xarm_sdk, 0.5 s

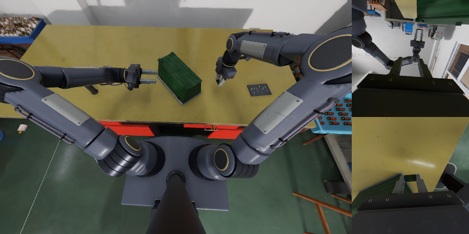R 491 -220 935, 0 0 -100, -95 -32 0, 31. L 430 129 1017, 0 -100 -1, 100 0 0, 43. Base. Camera 31 3 1470, 39 2 -92, 5 -100 0
right.set_servo_cartesian([490.9, -219.8, 935.4, 179.9, -0.2, -71.2])
right.set_gripper_position(238)
left.set_servo_cartesian([430.2, 128.8, 1016.7, 169.4, 89.3, 79.5])
left.set_gripper_position(331)
base.move(0.0, 0.0, 0.0)

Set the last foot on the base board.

right.set_servo_cartesian([514.0, -120.3, 946.9, 180.0, 0.0, -53.8])
right.set_gripper_position(0)
left.set_servo_cartesian([430.2, 129.0, 1016.7, 156.1, 89.3, 66.2])
base.move(0.0, -0.1, 0.0)
